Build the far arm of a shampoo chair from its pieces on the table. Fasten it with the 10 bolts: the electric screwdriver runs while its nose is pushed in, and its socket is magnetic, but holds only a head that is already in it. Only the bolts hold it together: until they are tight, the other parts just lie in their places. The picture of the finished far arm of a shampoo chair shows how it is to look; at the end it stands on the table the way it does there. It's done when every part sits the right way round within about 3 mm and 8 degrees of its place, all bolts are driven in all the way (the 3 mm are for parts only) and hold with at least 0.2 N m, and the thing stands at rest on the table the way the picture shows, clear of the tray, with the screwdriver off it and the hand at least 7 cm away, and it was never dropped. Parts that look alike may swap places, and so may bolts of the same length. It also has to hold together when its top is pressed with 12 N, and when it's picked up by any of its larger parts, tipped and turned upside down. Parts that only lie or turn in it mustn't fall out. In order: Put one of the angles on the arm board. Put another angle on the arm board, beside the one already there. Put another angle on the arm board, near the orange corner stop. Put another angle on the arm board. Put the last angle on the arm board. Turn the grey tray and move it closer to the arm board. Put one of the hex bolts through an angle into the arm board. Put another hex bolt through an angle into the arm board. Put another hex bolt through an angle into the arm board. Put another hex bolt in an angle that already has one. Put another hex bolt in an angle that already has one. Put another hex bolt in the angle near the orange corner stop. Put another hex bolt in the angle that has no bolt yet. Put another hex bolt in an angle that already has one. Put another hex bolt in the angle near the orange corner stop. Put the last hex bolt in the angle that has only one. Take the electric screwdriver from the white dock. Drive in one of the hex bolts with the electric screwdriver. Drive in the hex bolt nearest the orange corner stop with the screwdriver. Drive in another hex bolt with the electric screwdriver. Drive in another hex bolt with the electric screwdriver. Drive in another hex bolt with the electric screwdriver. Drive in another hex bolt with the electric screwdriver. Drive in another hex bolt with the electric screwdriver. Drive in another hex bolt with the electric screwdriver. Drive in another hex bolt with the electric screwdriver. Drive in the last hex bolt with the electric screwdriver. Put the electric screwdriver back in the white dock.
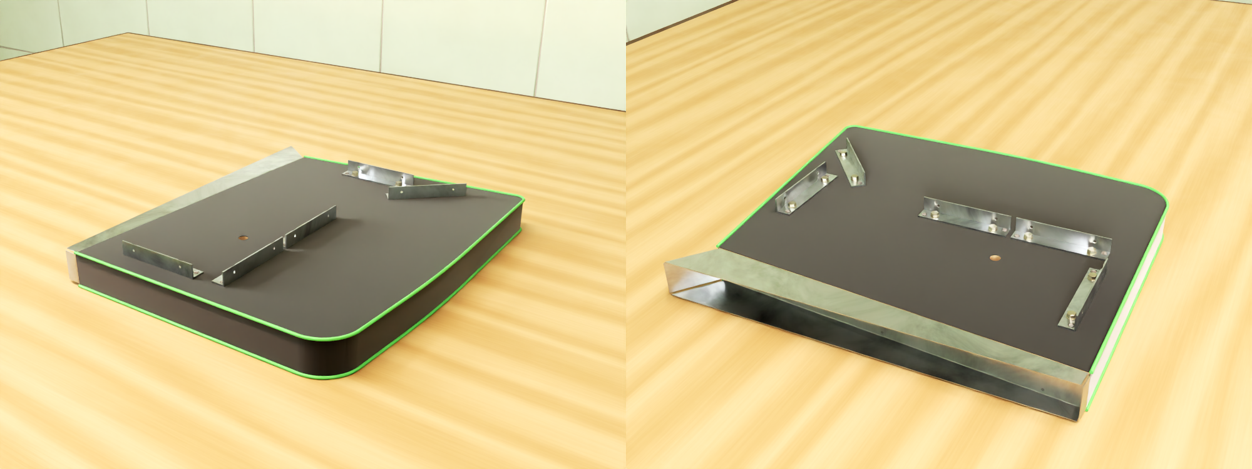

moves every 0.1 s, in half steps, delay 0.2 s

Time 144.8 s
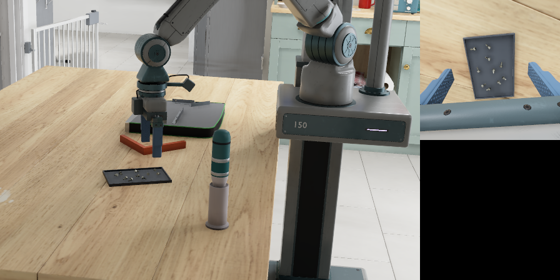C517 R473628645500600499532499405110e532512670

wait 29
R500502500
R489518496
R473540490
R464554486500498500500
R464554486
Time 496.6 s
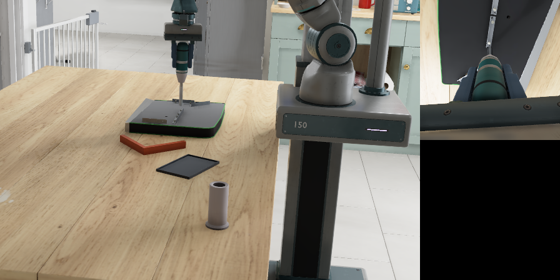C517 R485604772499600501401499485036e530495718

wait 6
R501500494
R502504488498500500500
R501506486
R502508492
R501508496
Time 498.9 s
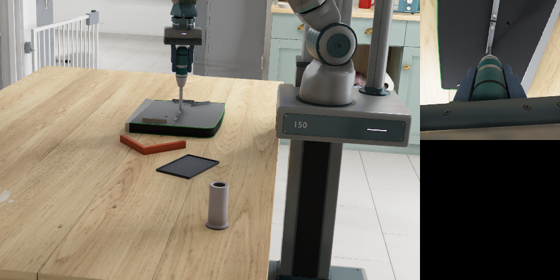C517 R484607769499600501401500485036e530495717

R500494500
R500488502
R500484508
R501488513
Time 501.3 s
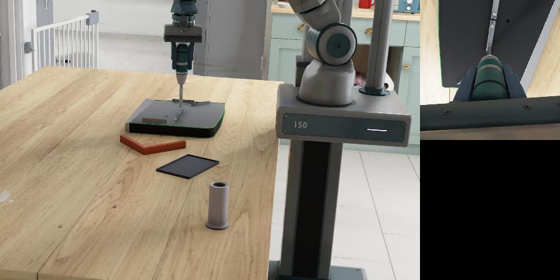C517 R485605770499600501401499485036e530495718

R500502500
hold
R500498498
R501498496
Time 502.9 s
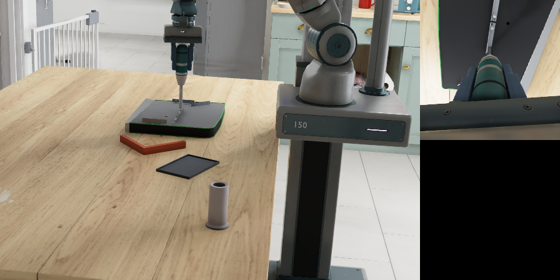C517 R484605769499600500401500485036e531495717

hold
R500498500
hold
hold
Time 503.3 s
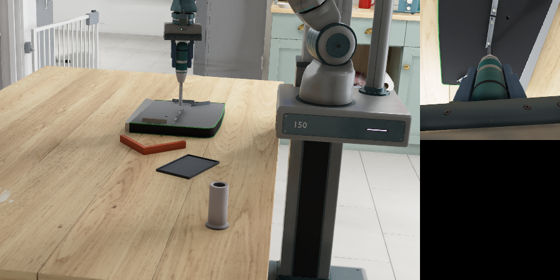C517 R484604772499600500401499485036e530495718

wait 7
R503498496
R504500489
R503504486
R500508490
R501508494
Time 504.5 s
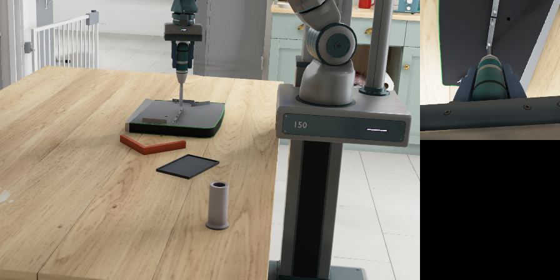C517 R485604771499600500401500485036e531495718

R500506498
hold
R500502500
hold
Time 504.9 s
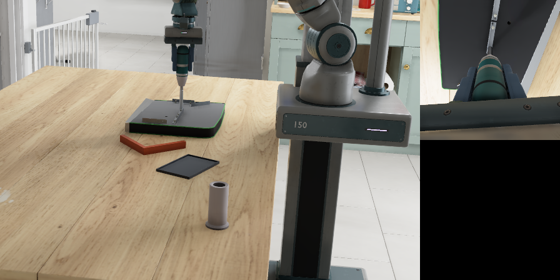C517 R485606769499600500401499485036e530495717

R500500500
R496498499
hold
R496498497
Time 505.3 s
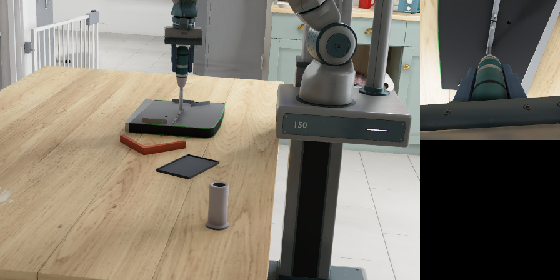C517 R485607769499600501401499485036e530495717

hold
R500496500
R500494500
R502488502
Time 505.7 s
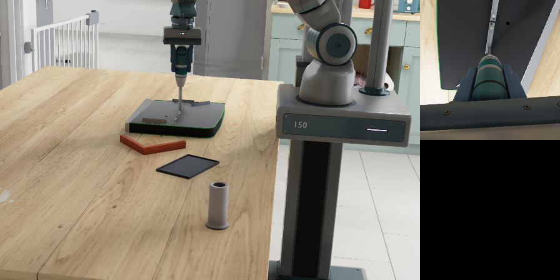C517 R484607769500600500401500485036e529496717

R501484504
R502486509
R503492515
R503496515
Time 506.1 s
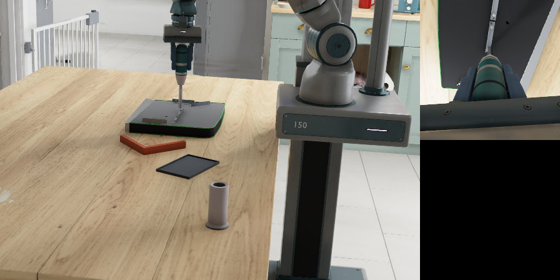C517 R484605770499600500401499485036e530495717

hold
hold
hold
R500498500
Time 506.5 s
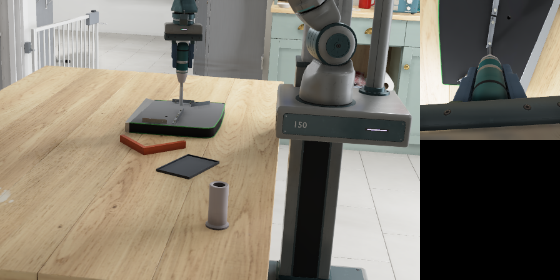C517 R485604772499600500401499485036e530495719

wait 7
R500498498
R502500492
R501504488498500500500
R500506490
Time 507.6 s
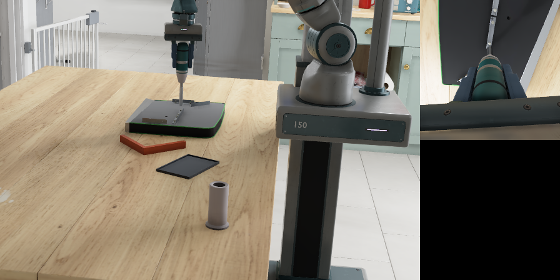C517 R485604772499600500401500485036e530495718

R501506496
R502504498
R502502500
R500502500
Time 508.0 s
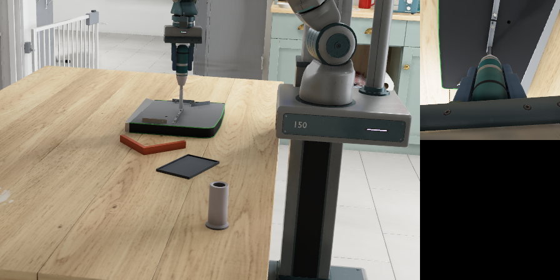C517 R485606770500600500401500485036e530495718

R500502500
R500502500
hold
hold
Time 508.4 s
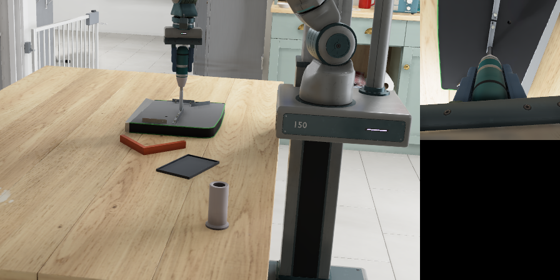C517 R485607770500600500401500485036e529496718

hold
hold
hold
hold
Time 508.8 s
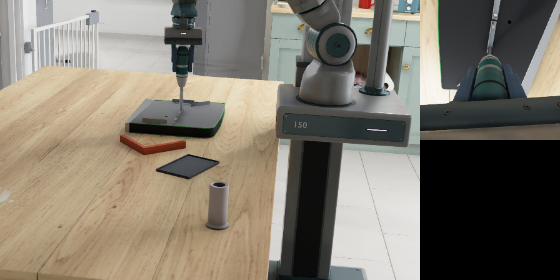C517 R485607770500600500401500485036e529496718

R500500500500488502500
R500500500500472502500
R498500500500462500500
R498500498500462500500
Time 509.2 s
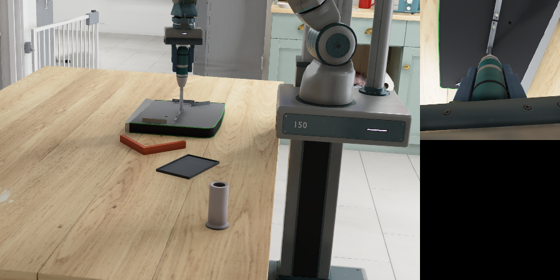C517 R485607770500600500402499478036e529496719

R500500500500462500500
R500500500500462502500
R500500500500462500500
R498500500500462500500
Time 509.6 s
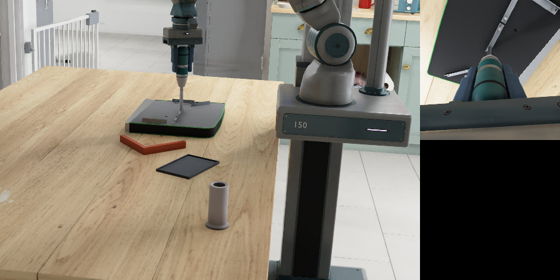C517 R485607770500600500413500451036e531495721

R498500500500462500500
R500500500500462500500
R500500500500462502500
R500500500500464502500
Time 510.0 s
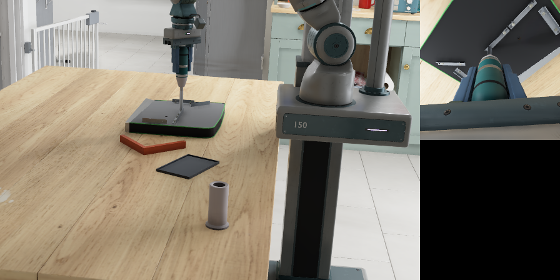C517 R485607770500600500427500431036e532494723

R500500500500476500500
hold
R500496500500498500500
hold
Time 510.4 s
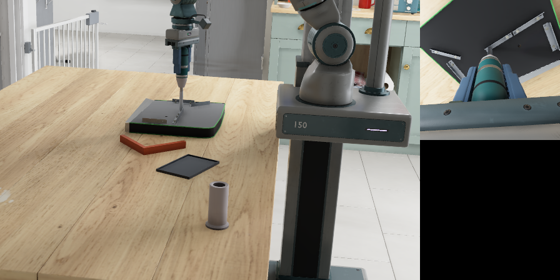C517 R485607770500600499447499415036e533493725

hold
R500500500
R500504498
R500506498
R500508498
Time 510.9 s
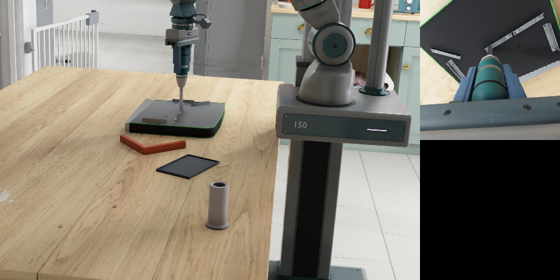C517 R485607770500600499447499415036e533493725

R500510500
R500510500
hold
hold
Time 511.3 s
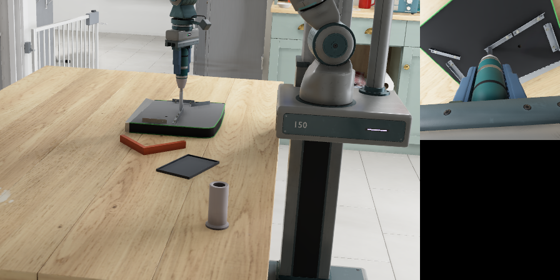C517 R485608770500600499447499415036e533494725

hold
hold
R500508500
hold
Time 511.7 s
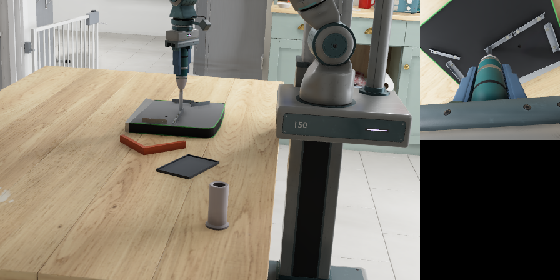C517 R485608770500600499447499415036e532494725

R500508498
hold
hold
hold
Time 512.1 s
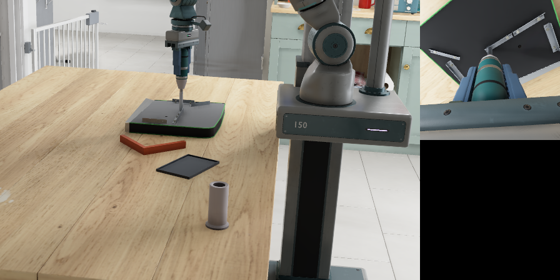C517 R485609770500600499447499415036e532494725

hold
hold
R500508500
hold
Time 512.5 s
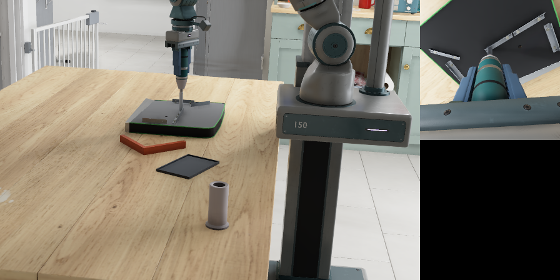C517 R485609770500600499447499415036e532494725

hold
hold
hold
hold
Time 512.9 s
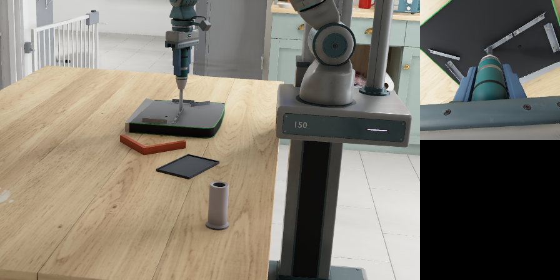C517 R485609770500600499447499415036e532494725

hold
hold
hold
hold
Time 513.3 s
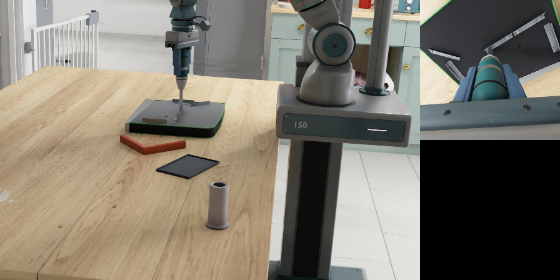C517 R485609770500600499447499415036e532494725

hold
hold
hold
hold
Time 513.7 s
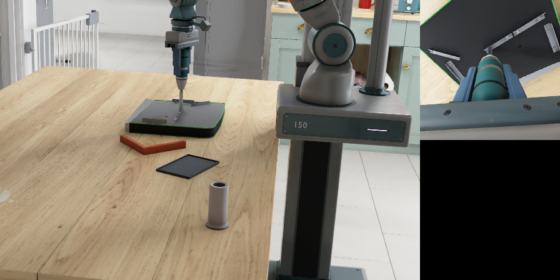C517 R485609770500600499447499415036e532494725

hold
hold
hold
hold
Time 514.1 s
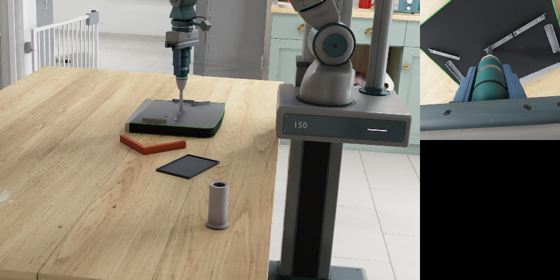C517 R485609770500600499448499415036e532494725

hold
hold
hold
hold
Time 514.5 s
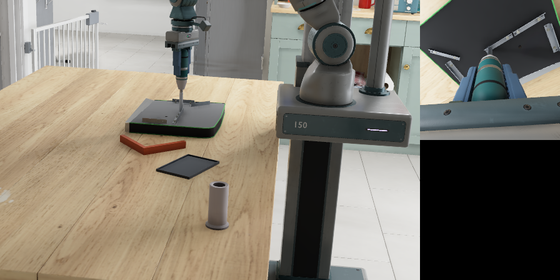C517 R485609770500600499447499415036e532494725

hold
hold
hold
hold
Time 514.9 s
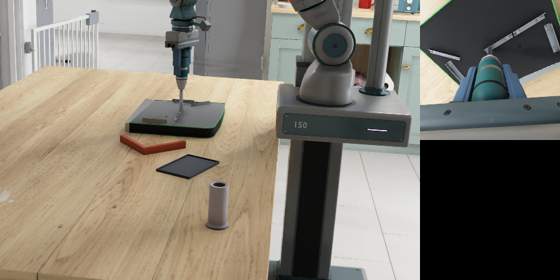C517 R485609770500600499447499415036e532494725

hold
hold
hold
hold
R500504500
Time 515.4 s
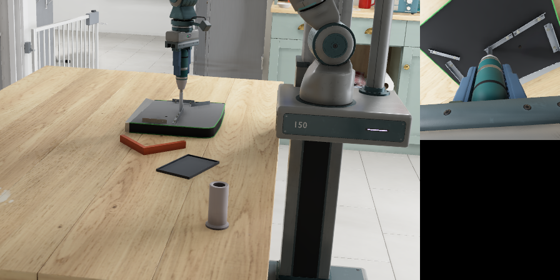C517 R485609770500600499447499415036e532494725

R500494500
R500486500
R500478498
R499468496
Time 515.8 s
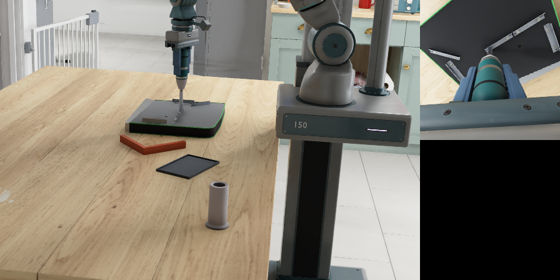C517 R485609770500600499447499415036e532494725

R497468487
R492476470
R486490448502500500500
R485504444
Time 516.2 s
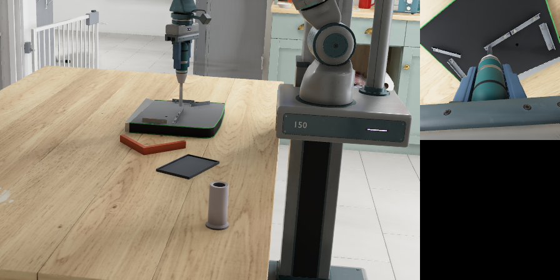C517 R485603769500600499447499415036e536492724

R489512465
R496512489
hold
hold
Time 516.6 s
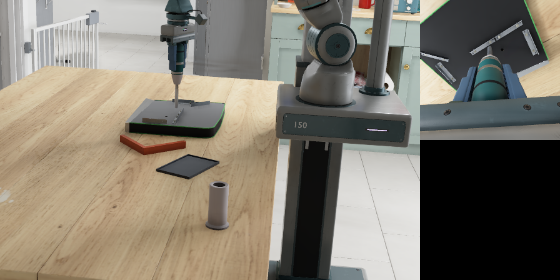C517 R482603759500600500447500415036e536491719

hold
hold
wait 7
R502500498500500502500
R509502494
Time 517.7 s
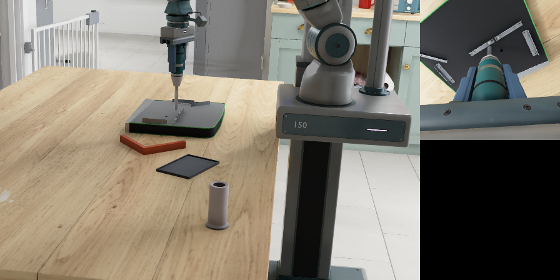C517 R482604759500600500447500415036e536491719

R514504493
R511504494
R507504497
R500504498
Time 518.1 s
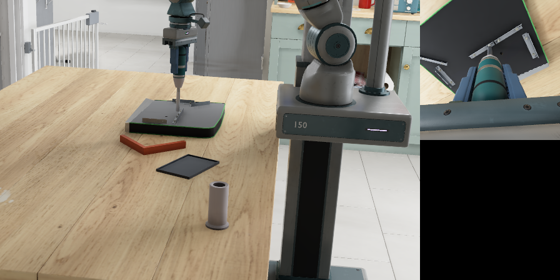C517 R484605758499600500447499415036e537491719

R500504500
R500504500
R500502500
R500502500
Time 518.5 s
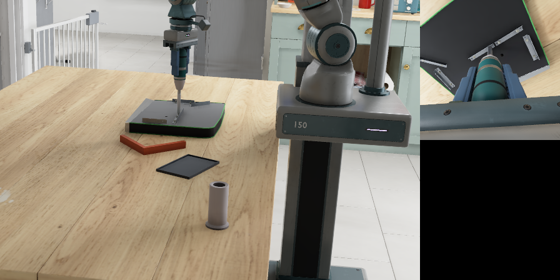C517 R484607758499600500447499415036e537491719

hold
hold
hold
hold
hold
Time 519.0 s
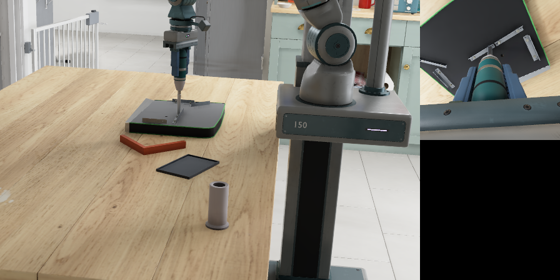C517 R484607758499600500447499415036e536491719

R500500500500498500500
R500500500500486500500
R500500500500472500500
R500500500500464502500
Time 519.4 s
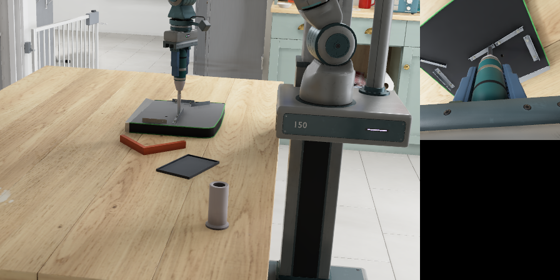C517 R484607758499600500449499414036e536491719

R500500500500462502500
R500498500500462500500
R500496500500462500500
R500496500500462500500
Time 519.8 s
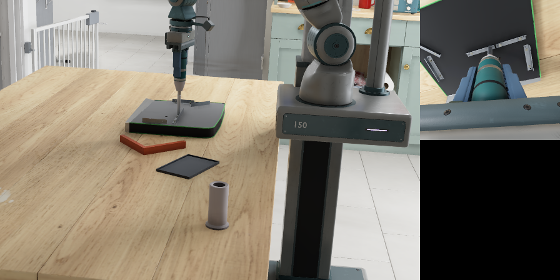C517 R484607758499600499473499404036e537491721

R500498500500462500500
R500498500500462500500
R498498500500462500500
R498496500500462500500
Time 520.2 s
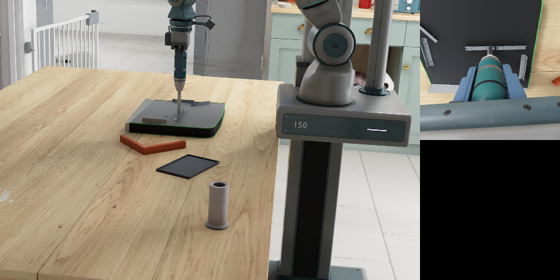C517 R484607759499600499502499400036e538490723

R500498500500462500500
R500498500500462500500
R502498500500464502500
R502498500500462500500
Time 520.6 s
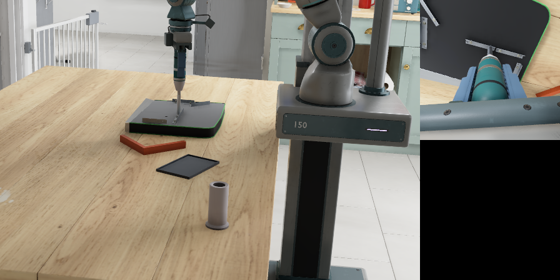C517 R484607759500600499530499405036e538490725

R500498500500462500500
R500498500500462500500
R500498500500464500500
R500496500500478500500
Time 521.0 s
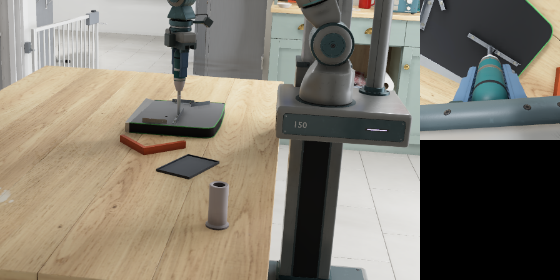C517 R484607759500600498556499417036e539490727

R500498498500492500500
hold
hold
hold
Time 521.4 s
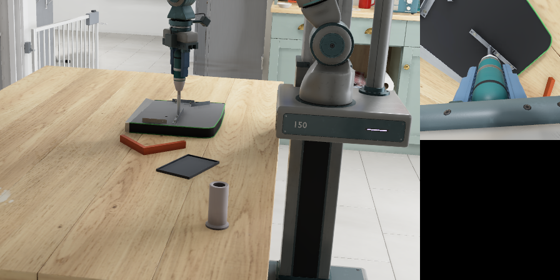C517 R484607759500600498567499426036e540489728

R500498500
R500502500
R500506500
R500508500
R500510500
R500510500
hold
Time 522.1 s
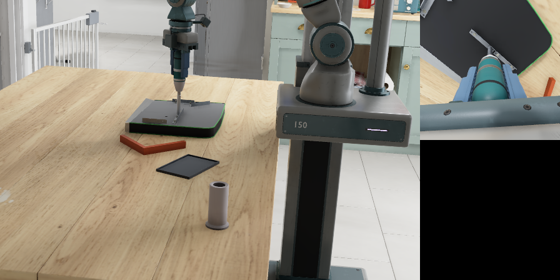C517 R484608759500600498567499425036e539490729

hold
hold
hold
hold
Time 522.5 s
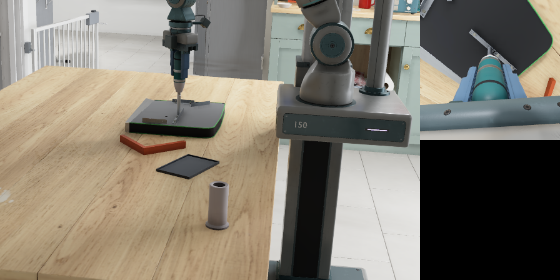C517 R484608759500600498567498426036e539490729

R502508500
hold
R500508500
hold
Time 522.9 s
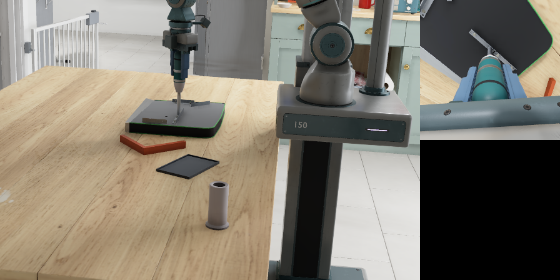C517 R484608759500600498567498426036e539490729

hold
hold
hold
hold
